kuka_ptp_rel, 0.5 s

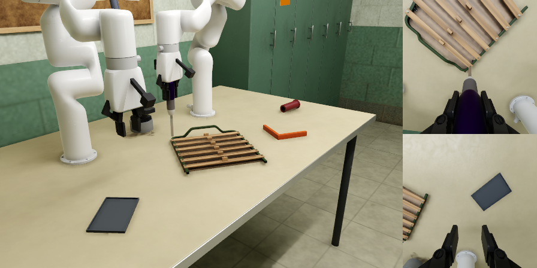R joints -19 -19 15 137 6 62 -8, 429 -351 220, 0 0 -100, 0 -100 0, 40. L joints 122 -23 -53 133 -19 63 91, 228 -25 209, -2 0 -100, 17 -98 0, 36. Camera 1127 -812 512, -64 68 -37, 73 68 -2

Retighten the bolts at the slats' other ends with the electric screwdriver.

L: PTP_REL {A1 0.24, A2 1.50, A3 -1.17, A4 0.82, A5 0.63, A6 -2.17, A7 -0.94}
L: GRIP(0.0)
